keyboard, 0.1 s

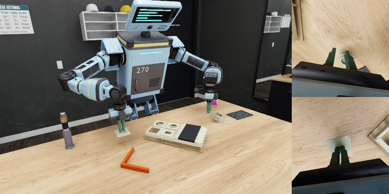R -150 444 821, 0 100 0, 92 0 39, 7. L 383 442 1026, 0 100 0, 46 0 89, 29. Base. Camera 1294, -2 31 95, 100 5 0

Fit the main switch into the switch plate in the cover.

R> d6 r6 w1 e1 x6 L> d2 w6 k1 q4 z13
